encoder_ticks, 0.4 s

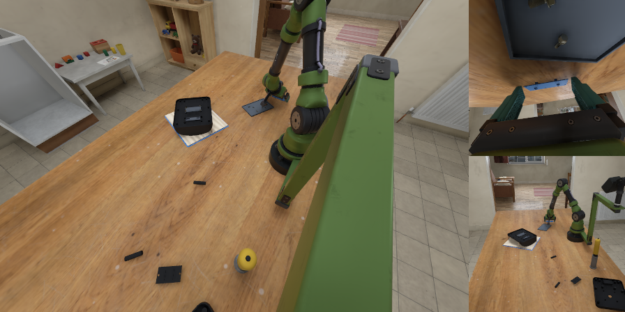R joints 52 33 5 131 78 -45 -12, 186 -379 20, -9 -70 -71, 99 -13 0, 93. Camera 16 436 537, 29 -51 -81, -87 -49 0
2637,2418,2100,3537,2941,1541,1913,93

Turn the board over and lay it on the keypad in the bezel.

2637,2418,2100,3537,2941,1541,1912,88
